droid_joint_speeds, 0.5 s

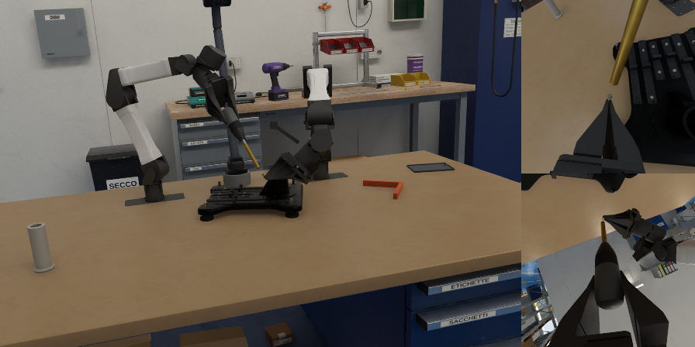R joints 61 -21 103 45 126 38, 284 -54 1044, 83 29 -48, -20 95 23, 37. L joints 20 26 90 50 45 78, 399 19 888, -8 -73 -68, -81 44 -38, 1. Camera 1686 -300 1251, -94 22 -26, 24 97 -6

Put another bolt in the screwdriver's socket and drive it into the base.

[0.00, 0.00, 0.00, 0.00, 0.00, 0.00, 0.64, 0.03, -0.04, 0.01, 0.00, 0.00, 0.02, 1.00]
